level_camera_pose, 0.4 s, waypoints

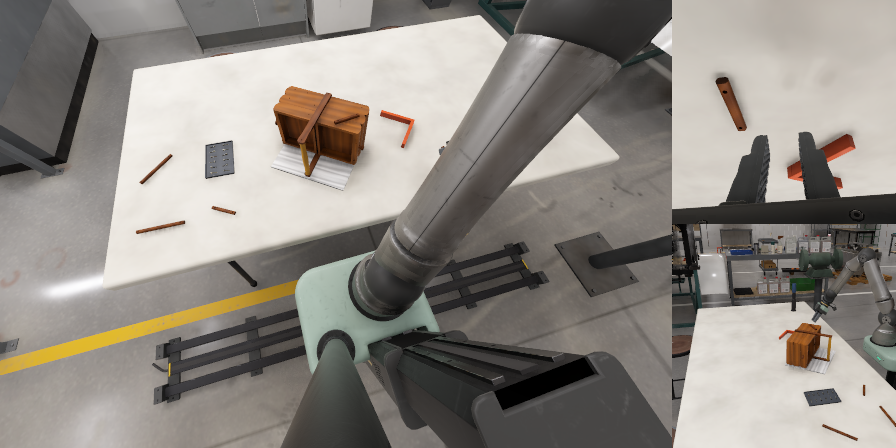R 355 559 505, -18 84 52, -95 -1 -32, 23. Base. Camera 631, 0 91 40, 100 0 0
R589640376482584552405499468023 B500500500

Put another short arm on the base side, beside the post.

R600648379480575563405500469023
